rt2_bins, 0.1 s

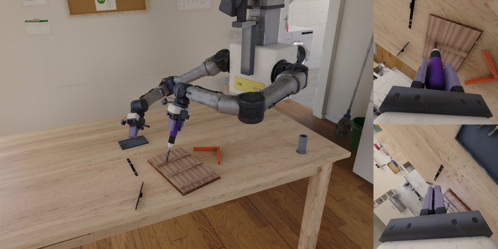R 663 -243 93, 60 55 -58, -58 -19 -79, 2. L 553 -17 181, 36 -1 -93, -93 -2 -36, 34. Base. Camera 1200 984 763, -52 -73 -43, -80 60 -4

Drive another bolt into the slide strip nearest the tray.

0 125 134 130 124 114 132 247 128 128 134 128 128 128 251 128 128 128
